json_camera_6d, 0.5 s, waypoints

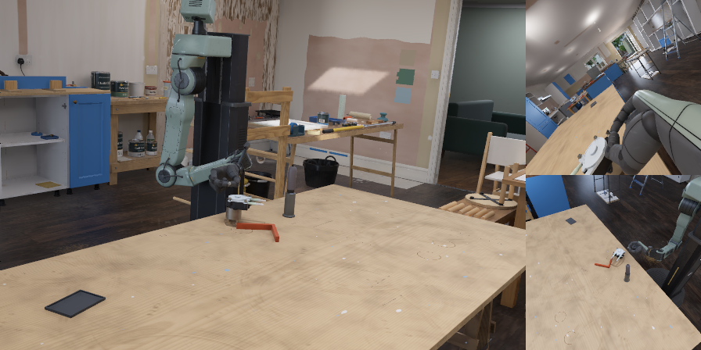R -123 42 2051, 32 49 -81, -93 1 -36, 0, tips 22 47 128, 25 64 131, 9 54 76, -14 52 67. Base. Camera 615, 7 -97 -22
{"arm": {"position": [-0.123, 0.042, 2.051], "rotation": [0.168, -0.869, -0.464, -0.932, 0.013, -0.363], "gripper": 0.000, "thumb": [0.022, 0.047, 0.128], "index": [0.025, 0.064, 0.131], "middle": [0.009, 0.054, 0.076], "ring": [-0.014, 0.052, 0.067]}, "base": [0.000, 0.000, 0.000]}

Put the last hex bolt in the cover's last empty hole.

{"arm": {"position": [-0.105, 0.048, 2.031], "rotation": [0.168, -0.869, -0.465, -0.932, 0.013, -0.362], "gripper": 0.000, "thumb": [0.023, 0.053, 0.125], "index": [0.026, 0.058, 0.128], "middle": [0.009, 0.053, 0.076], "ring": [-0.014, 0.052, 0.068]}, "base": [0.000, 0.000, 0.000]}
